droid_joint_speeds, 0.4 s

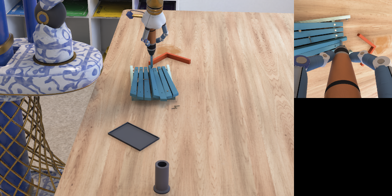R joints 16 20 28 121 19 43 -64, 411 145 181, -9 36 -93, 50 82 27, 29, tips 0 -25 145, 18 11 144, -18 12 144. Torso joints 529. Base. Camera 531 -1639 903, -7 87 -48, 100 8 0

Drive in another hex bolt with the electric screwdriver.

[0.00, 0.00, 0.00, 0.00, 0.00, 0.00, 0.00, 0.90, 0.000, 0.000, 0.000, 0.000, 0.000, 0.000, 0.000, 0.001, 0.005, 0.000, 0.000, 0.000, 0.000]
